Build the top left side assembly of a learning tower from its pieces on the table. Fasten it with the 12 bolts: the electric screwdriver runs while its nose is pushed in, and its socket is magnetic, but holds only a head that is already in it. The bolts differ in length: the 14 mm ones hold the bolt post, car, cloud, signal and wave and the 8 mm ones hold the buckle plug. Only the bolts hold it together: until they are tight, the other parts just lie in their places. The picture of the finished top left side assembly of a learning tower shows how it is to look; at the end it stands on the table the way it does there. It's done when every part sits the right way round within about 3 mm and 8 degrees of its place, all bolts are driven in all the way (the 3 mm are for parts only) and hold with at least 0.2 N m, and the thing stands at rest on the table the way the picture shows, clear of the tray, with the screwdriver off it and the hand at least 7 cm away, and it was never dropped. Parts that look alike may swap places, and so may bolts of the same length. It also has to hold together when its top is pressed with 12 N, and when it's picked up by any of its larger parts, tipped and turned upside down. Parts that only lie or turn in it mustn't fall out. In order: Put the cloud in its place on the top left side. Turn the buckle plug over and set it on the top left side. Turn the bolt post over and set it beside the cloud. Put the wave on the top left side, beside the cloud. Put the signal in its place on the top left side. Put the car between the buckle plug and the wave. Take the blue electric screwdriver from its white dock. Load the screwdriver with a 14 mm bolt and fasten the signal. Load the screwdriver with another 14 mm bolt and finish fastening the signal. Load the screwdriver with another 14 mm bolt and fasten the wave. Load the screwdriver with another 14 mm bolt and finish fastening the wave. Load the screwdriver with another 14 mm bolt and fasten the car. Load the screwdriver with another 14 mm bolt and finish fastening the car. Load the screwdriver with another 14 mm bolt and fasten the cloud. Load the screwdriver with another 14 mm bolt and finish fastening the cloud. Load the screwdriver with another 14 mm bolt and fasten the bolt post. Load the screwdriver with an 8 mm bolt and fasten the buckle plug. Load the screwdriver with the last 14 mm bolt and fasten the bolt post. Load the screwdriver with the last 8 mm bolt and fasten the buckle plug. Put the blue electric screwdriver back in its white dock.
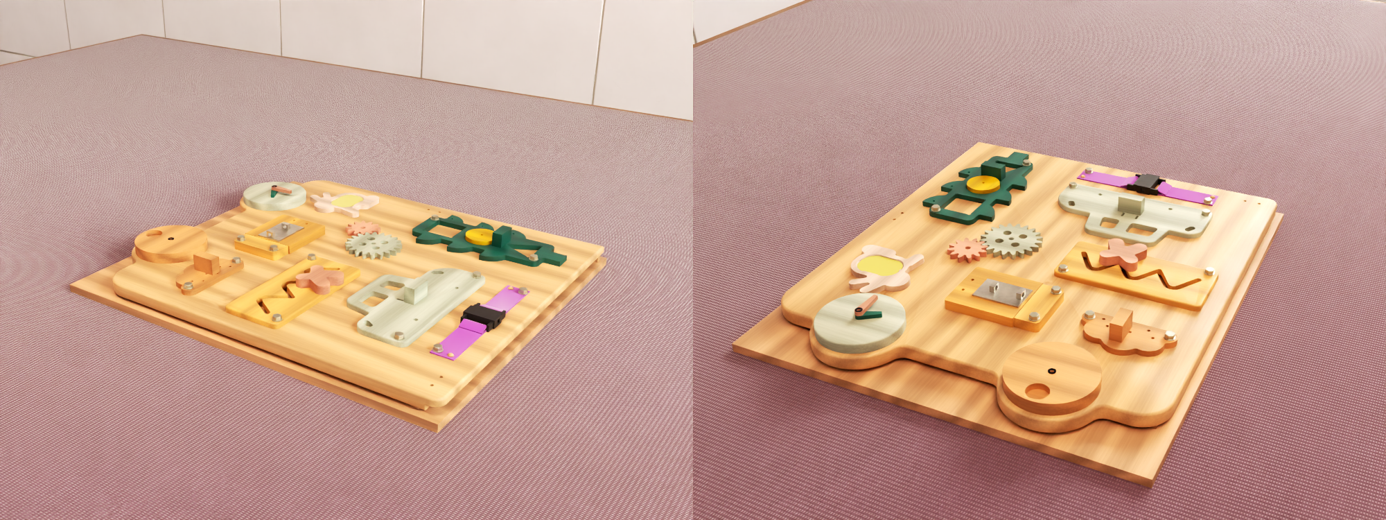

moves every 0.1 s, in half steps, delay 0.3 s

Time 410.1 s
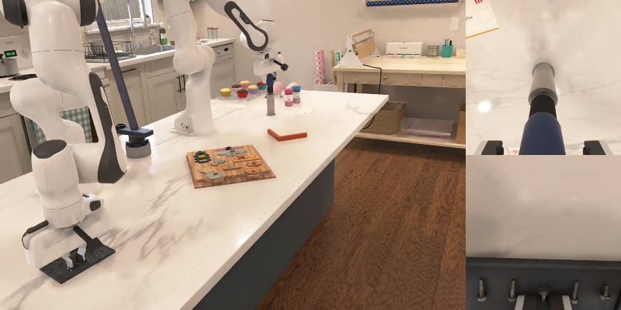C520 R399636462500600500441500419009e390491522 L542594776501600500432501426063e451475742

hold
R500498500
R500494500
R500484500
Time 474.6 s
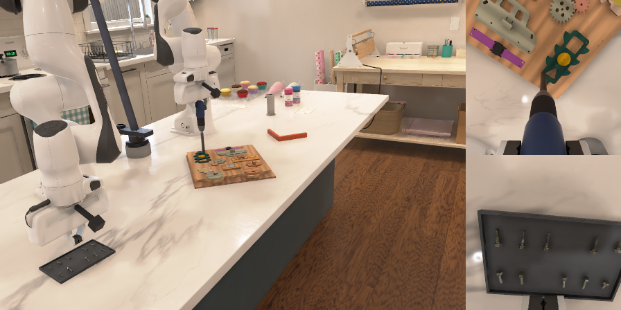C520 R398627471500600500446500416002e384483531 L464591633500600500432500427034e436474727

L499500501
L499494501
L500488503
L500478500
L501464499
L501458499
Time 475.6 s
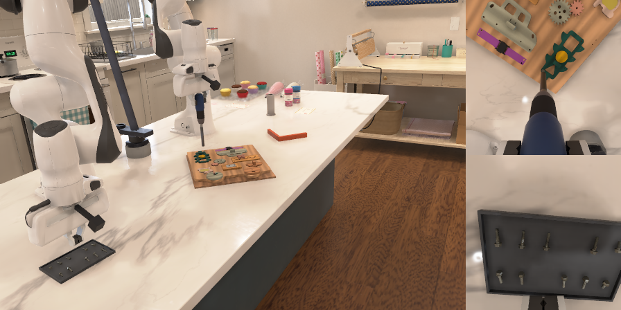C520 R398627471500600500446500416002e384483531 L464583633500600499432500427034e433476733

hold
L500498500
hold
hold
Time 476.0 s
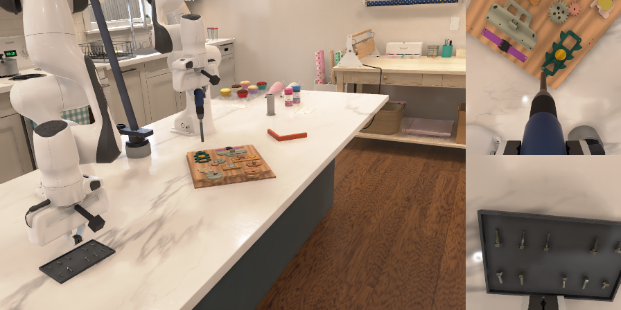C520 R398627471500600500446500416002e384483531 L464579633500600500432500427034e431477736

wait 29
R501500501 L500498497500498500500
R509498508503506497500 L501496487
R519496518508512494500 L505494474500498500500
R533494529515522490500 L509492453500496500500
R544492540522530486500 L512488433500494500500
R555490550528538483500 L516484418500492500500
R559488557532542484500 L517482408497492500500
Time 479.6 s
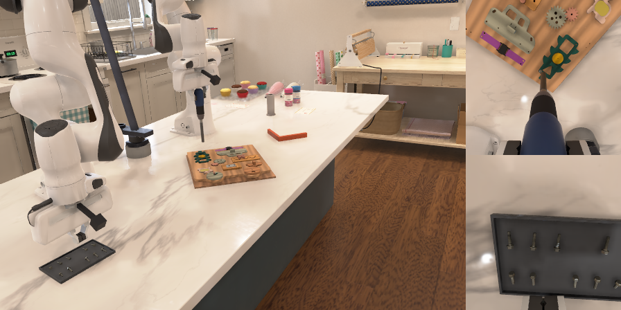C520 R401627473503600504440505420002e383482532 L465579629500600500433500426034e432476733

R562486560535542484500 L516482404497492500500
R563484558537540485500 L516482404497492500500
R565486560541540487500 L516482404497492500500
R565486560542538488500 L514484402499492501500
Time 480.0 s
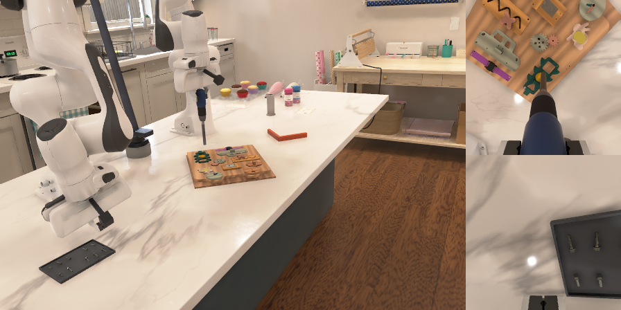C520 R413624485518596521422527444002e382480535 L468575611500600500438501422034e441473718

R563486561542536491500 L515484401499492501500
R563486558545536494500 L515484401499492501500
R563486558547534495500 L516484404497492500500
R562486557548532496500 L514484405497492500500
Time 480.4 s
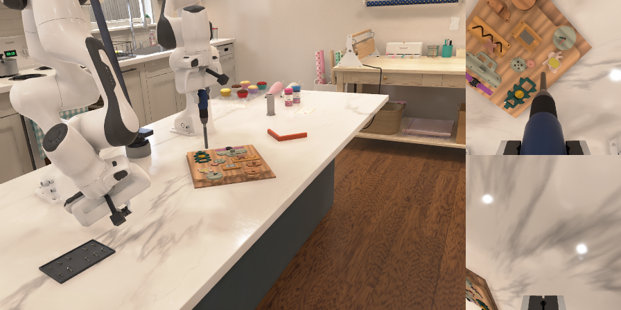C520 R426622497535585539413545480002e383480536 L471572590500600500443500418034e456474702

R563486558549530498500 L516484404497492500500
R562486557551528499500 L514484405500492500500
R560484558552526501500 L513484409500492500500
R560482558552522501500 L509484416497494500500
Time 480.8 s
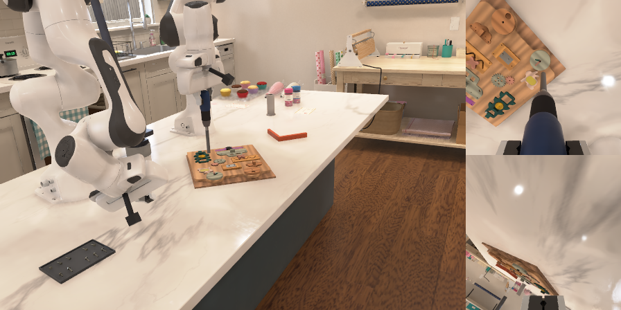C520 R440619510549568554414548518002e385481535 L475569570500600500448500415034e471481686

R560484558554520502500 L503488433497496500500
R560486558555518503500 L496492452499496499500
R559486557554516505500 L491496472
R556486554551512505500 L491498486
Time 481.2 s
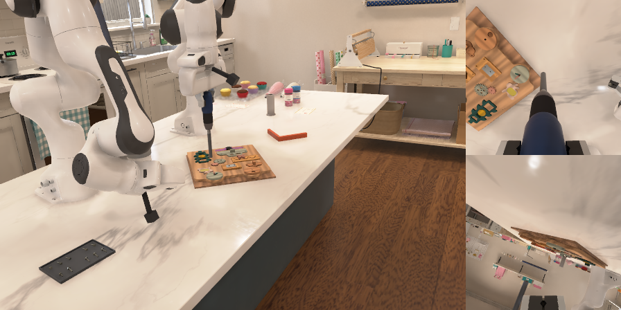C520 R453615522560546566420533549002e389484532 L478566551499600500453500412034e477493671

R547488546541508504500
R537494536528506502500
R524498524516504501500 L500496500
R513500513
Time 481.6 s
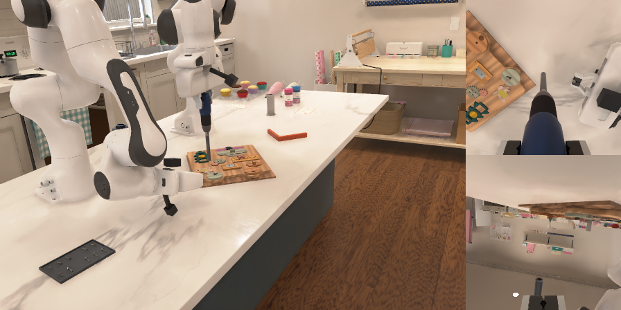C520 R465612534565522572425508566002e395489527 L476565546500600500454500411034e477498665

R504502504
R501500501500500500500
hold
hold
